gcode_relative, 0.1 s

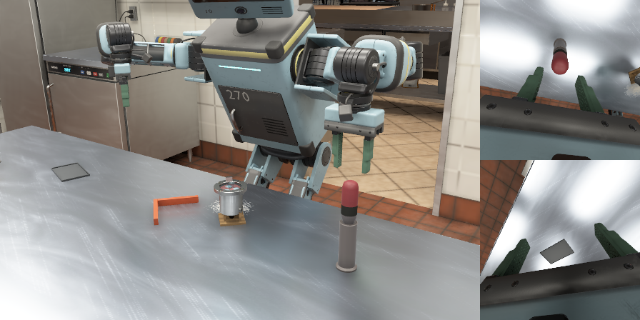R 394 -300 262, 0 0 -100, 64 77 0, 108. L 515 571 251, 0 0 -100, 2 -100 0, 54. Base. Camera 1440 1010 630, -73 -59 -34, -62 79 -3

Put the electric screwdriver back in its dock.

M2
